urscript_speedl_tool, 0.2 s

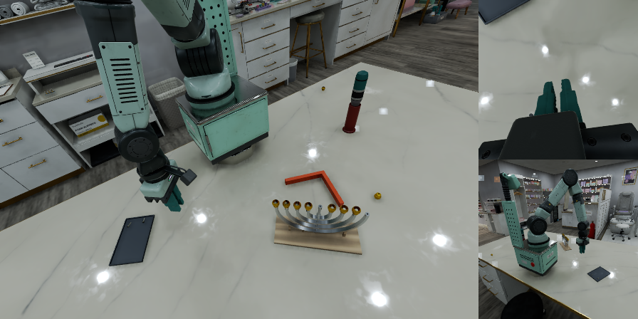R -238 451 334, -1 100 0, 17 0 98, 11. Camera 1330, -10 68 72, 99 15 0

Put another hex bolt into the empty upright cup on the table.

speedl(in_tool([0.138, 0.004, 0.050, -0.03, 0.06, 1.05]), a=5)
rq_move(225)
